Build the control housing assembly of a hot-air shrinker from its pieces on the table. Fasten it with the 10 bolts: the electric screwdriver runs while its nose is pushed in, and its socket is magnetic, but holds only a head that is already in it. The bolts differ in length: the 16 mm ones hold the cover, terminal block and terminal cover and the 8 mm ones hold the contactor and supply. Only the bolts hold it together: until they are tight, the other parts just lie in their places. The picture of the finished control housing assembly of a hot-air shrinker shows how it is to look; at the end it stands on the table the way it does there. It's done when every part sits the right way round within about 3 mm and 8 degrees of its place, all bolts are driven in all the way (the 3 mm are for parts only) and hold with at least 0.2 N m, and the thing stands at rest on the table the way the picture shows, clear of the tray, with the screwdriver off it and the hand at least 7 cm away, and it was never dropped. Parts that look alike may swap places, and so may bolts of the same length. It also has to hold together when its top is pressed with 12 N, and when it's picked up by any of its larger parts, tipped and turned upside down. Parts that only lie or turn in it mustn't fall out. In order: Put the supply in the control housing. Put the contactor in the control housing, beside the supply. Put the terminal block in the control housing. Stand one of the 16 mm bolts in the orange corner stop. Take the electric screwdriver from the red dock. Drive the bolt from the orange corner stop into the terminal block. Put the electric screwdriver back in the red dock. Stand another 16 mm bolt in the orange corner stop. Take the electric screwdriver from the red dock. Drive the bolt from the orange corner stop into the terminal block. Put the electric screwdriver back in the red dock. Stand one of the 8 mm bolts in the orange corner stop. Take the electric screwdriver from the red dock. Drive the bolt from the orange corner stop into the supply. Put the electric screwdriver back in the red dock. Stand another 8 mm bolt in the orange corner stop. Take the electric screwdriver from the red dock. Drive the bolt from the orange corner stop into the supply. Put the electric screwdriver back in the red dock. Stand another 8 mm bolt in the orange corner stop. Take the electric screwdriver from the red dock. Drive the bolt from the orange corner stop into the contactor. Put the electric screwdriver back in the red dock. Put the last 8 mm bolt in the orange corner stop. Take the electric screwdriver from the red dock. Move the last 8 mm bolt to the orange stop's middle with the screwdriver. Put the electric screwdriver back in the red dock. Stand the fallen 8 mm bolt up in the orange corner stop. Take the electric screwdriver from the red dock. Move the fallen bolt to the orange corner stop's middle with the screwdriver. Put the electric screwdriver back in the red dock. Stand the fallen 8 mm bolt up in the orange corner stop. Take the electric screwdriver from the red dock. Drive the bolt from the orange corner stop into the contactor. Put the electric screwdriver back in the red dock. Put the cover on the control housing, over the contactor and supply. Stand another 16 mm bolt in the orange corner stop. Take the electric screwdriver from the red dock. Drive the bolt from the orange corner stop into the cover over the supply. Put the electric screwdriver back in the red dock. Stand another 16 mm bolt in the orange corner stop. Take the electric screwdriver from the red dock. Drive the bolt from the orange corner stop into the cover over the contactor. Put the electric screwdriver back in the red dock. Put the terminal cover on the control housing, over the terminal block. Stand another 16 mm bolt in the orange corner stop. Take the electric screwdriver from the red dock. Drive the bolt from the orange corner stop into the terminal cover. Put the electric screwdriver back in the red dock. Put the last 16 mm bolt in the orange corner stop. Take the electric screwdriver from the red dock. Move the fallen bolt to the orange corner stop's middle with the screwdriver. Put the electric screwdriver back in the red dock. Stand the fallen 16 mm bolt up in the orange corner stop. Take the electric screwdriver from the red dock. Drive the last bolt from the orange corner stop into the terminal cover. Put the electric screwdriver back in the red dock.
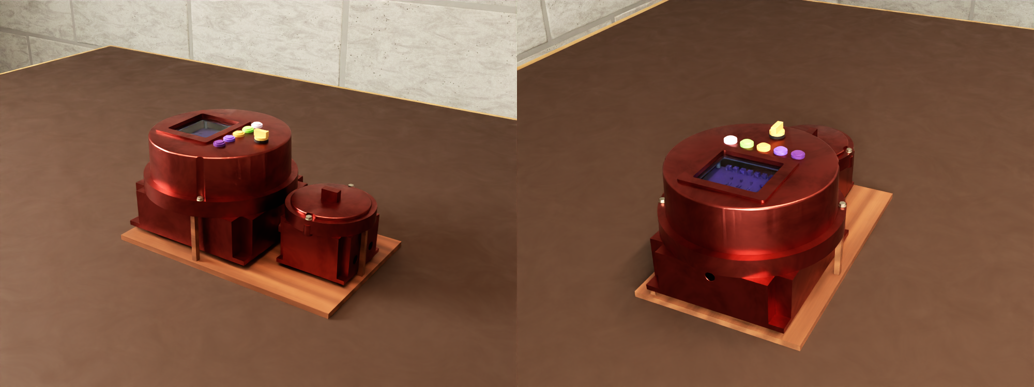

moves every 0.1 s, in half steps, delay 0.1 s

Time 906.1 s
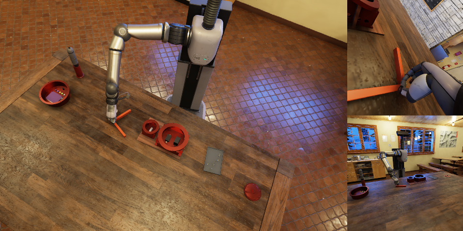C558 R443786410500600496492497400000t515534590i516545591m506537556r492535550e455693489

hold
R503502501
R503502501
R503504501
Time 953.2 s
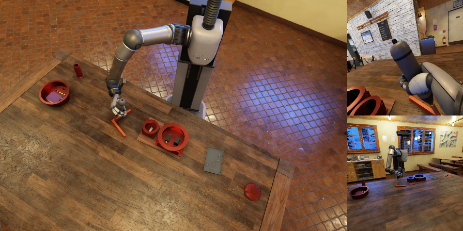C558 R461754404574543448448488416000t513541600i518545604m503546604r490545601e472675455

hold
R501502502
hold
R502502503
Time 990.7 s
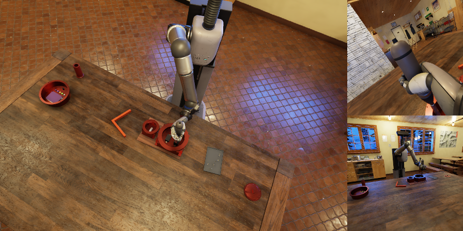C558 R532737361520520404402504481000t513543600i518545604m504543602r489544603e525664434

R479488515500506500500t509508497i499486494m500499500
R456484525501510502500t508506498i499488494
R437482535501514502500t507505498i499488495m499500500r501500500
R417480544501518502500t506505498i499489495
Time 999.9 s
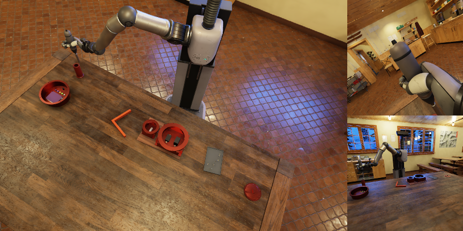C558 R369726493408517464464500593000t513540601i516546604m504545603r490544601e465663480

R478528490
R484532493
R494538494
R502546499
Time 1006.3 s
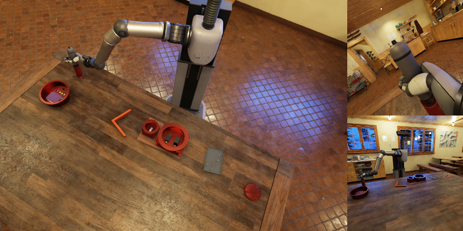C558 R365754491408516464464500593001t513536601i517550604m504548603r490547601e455688490

Ri501505501r500508501
Rm500504501r500505500
Rt500495500i500502500m500504500r500505500
Rt500488500i500510500m500511500r500511500
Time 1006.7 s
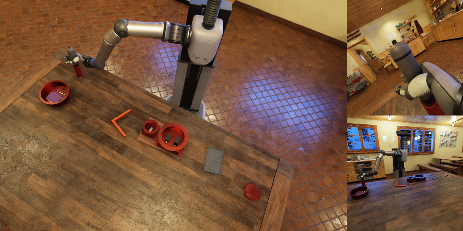C558 R365754491408516464464500593022t513522604i517558605m504557605r490557602e455688490

hold
hold
hold
hold
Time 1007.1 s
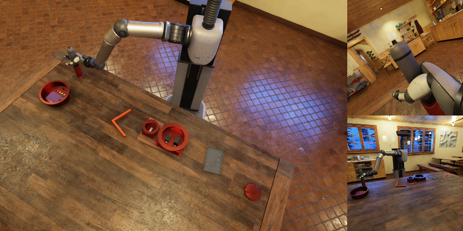C558 R365754491408516464464500593043t513512604i517567605m504567605r490567602e455688490

Rt500497500i500503500m500503500r500503500
Rt500489500i500511500m500511500r500512500
Rt500488500i500512500m500512500r500512500
Rr500509500
hold
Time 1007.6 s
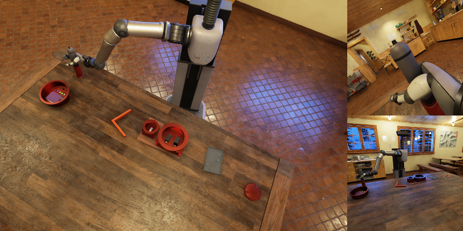C558 R365754491408516464464500593061t513503604i518577606m504577605r490577602e455688490

hold
R504498500
R515498505
R530498510
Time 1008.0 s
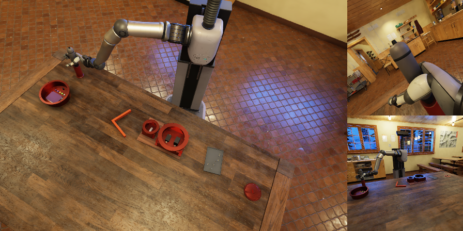C558 R366754491408516464464500593069t513498604i518580605m504580605r490581602e455688490

R552500519
R569500528
R579498533
R579496533
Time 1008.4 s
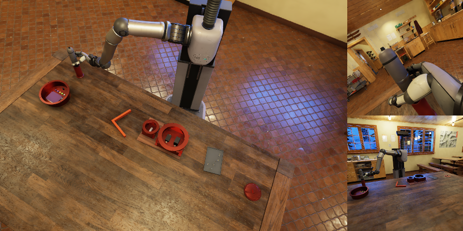C558 R375754495408516464463500593069t513498604i518580605m504580605r490581602e456684488

R568496526
R550498521
R528498511
hold
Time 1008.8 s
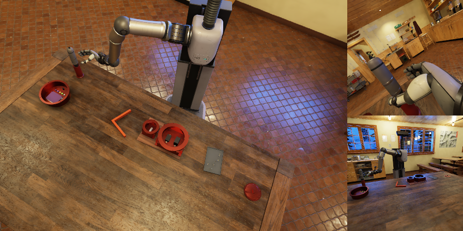C558 R386754499408516464464500593069t513498604i518580605m504580605r490581602e457680485

R504498500
hold
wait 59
B501501500
B505505500
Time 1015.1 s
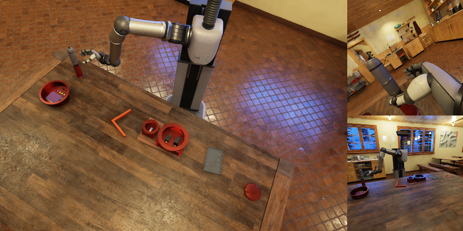C558 R387754500408516464464500593069t513498604i518580605m504580605r490581602e457680485

B512512500
B520520500
R506494494501500502500 B528527500
B535533500
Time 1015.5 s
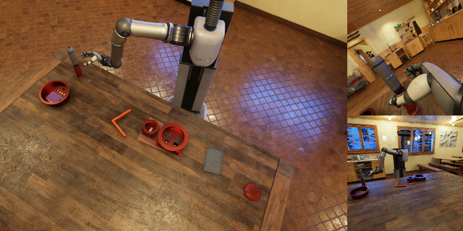C558 R391754495408516464464500593069t513498604i518580605m504580605r490581602e461679479

R502498496 B540538500
B544542500
B547545500
B547546500
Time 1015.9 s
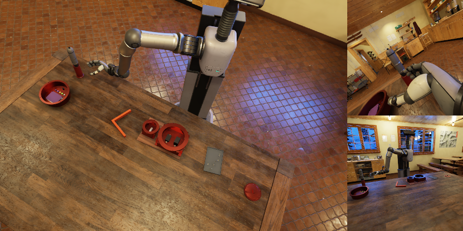C558 R404754475408515464464500593069t513498604i518580605m504580605r490581602e475680461

B546545500
B545543500
B541540500
B536535500
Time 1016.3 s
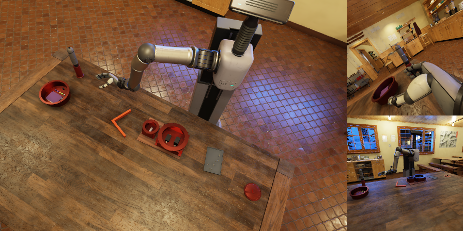C558 R421754452408515464464500593069t513498604i518580605m504580605r490581602e491680438

B530529500
B523522500
B515514500
B507506500
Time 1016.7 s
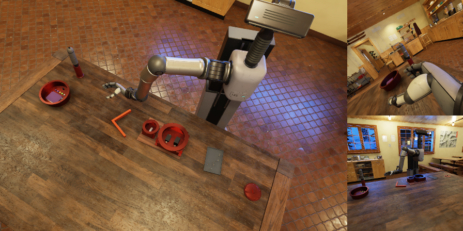C558 R432754436408515464464500593069t513498604i518580605m504580605r490581602e502680423

hold
hold
hold
hold
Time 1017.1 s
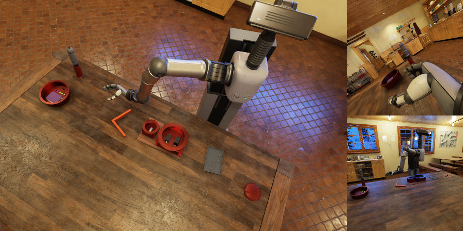C558 R433754435408516464464500593069t513498604i518580605m504580605r490581602e503680421

hold
hold
hold
hold
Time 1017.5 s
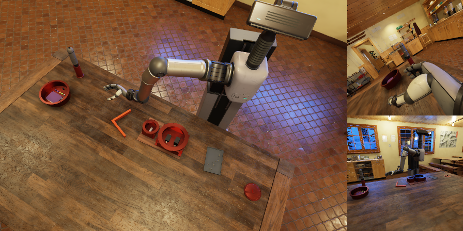C558 R433754435408516464464500593069t513498604i518580605m504580605r490581602e503680421

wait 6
Rt500499500i499502500m500494499r500499500
Rt500496500i498505500m500475492r500482497
Rt500493500i496507499m501463476r501459481
Rt500493499i496506498m501465465r501458464
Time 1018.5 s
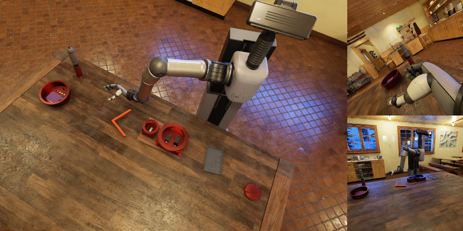C558 R433754435408516464464500593066t513496604i516584605m503564601r490570601e503680420

Rt500495499m503481467r501473458
Rm502494482r500491472
Rm500498494r501498490
Rm500499497r501500496
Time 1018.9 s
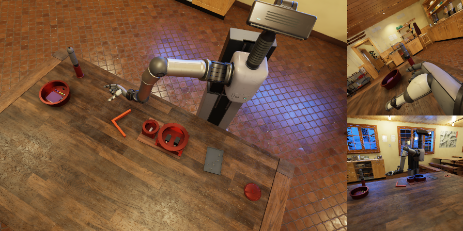C558 R433754435408516464464500593061t513490603i513589604m506537565r491534558e503680420

hold
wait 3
Rt500504501i500497501
R511496495501500497500t500510500i499489498
R521492489501502494500t500514495i500482489
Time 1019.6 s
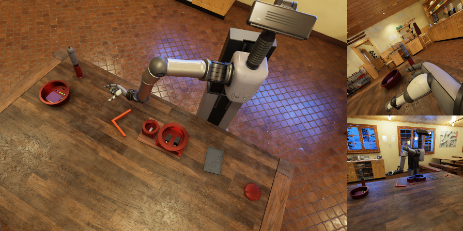C558 R433754435408516464464500593060t513490603i513588604m505536563r492534556e503680420

R542486476503502489500t500514488i500485487
R561484465504504483500t500511488i501490490
R581482452505504478500t500510491i501490496
R595482444506504475500t501511496i501490499
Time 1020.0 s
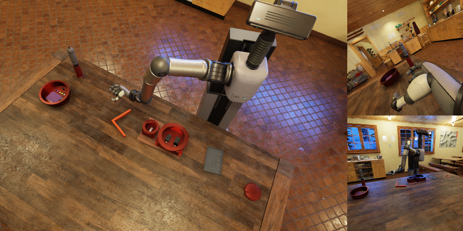C558 R439753432409522465465501594033t513507595i513569592m505536563r492534556e506674417

R603484438506506472500t501509498i501488500
R606486436506506472500t501512499i501490500
R608492435507506470500t501508500i501495500
R609498437507506470500i501496500
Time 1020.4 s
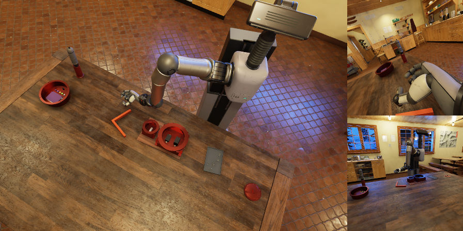C558 R457750421412537470468503595014t514519590i514556592m505536563r492534556e513663410

R610504439507506470500t500505500i500498500
R610506439505506471500t500497499i501495499m500500499r500500499
R610506439505504471500t500504496i501490495m500500498r500500498e519480493
R610508439505504471500t502511494i503486492m500500497r500500497
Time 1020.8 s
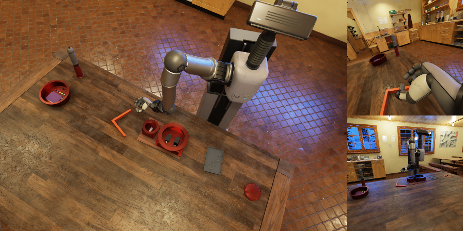C558 R476751410420554474473505596006t514525591i515552592m505536562r492534556e519656406

R610510439507506470500t501512495m500500497
R607510438507506470500t500495503i499508504m500500499r500500499
R608512435506506468500t499495504m500500502r500500503
R607516434506506468500i498509505m500500502r500500503
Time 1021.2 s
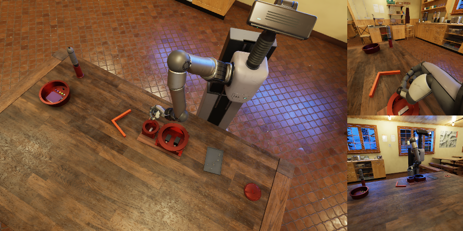C558 R495753399430569479477506597000t515531587i517542587m505536559r492534553e521654404

R605516435507506470500m500500502
R605514437505506471500
R606514436505506471500m500500501
R608516435504506469500
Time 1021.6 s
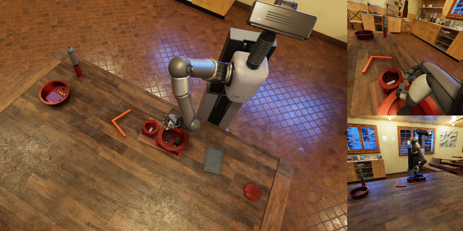C558 R514756387443581484482506598004t514527591i515551592m505536562r492534556e523657398

R608520435506506468500
R605526435506506468500
R604530436506506468500
R602530437504506469500
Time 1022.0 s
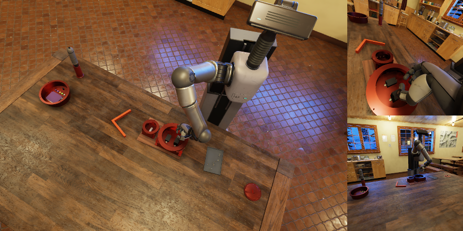C558 R533760375459590489486506599005t514526591i515551592m506536562r492534556e526662389

R601532439505506471500
R601534439505506471500
R602538441505506471500
R603542443504506469500
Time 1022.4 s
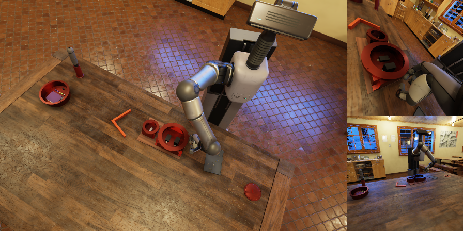C558 R551766364475597494491504599005t514526591i515551592m506536562r492534556e532670380

R600546445505506471500
R595548444504506472500
R576548453502506477500
R556548465501504483500
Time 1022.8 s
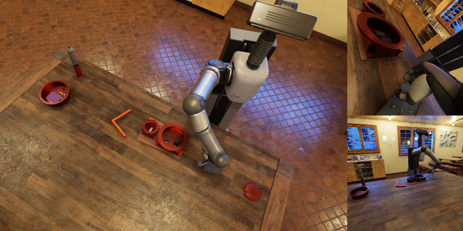C558 R569774354492600498494502600005t514526591i515551592m505536562r492534556e539681371

R533546482
R516542492499502494500
R505530497
hold
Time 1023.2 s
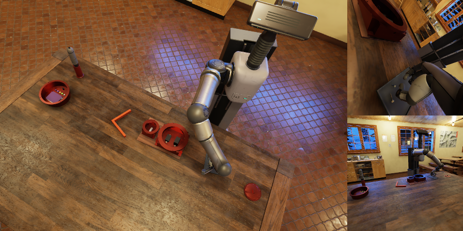C558 R577783349500600499496501600005t514526591i515551592m506536562r492534556e544690368

R500504500500500500500
hold
hold
hold
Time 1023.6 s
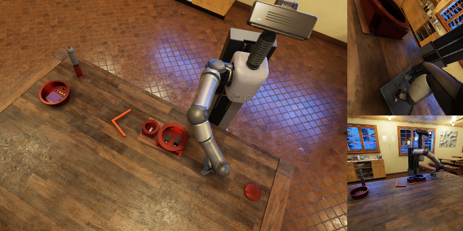C558 R576785349500600498497502600005t514526591i515551592m506536562r492534556e545692368

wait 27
R501502502
R503506501
R502510499
R502512499
R501512497
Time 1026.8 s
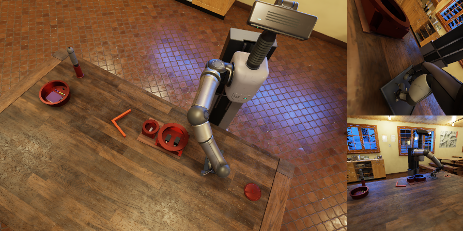C558 R577786349500600499497501600005t514526591i515551592m506536562r492534556e545693367

R502512499
R502512499
R501510502
R501510502
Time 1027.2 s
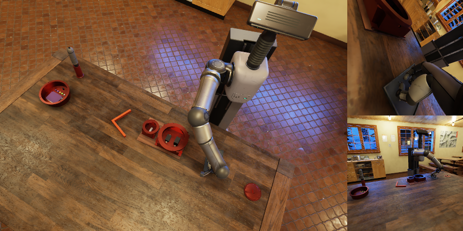C558 R577789348500600499497501600005t514526591i515551592m506536562r492534556e546695367

R503508501
R503508501
R501506502
R501504502
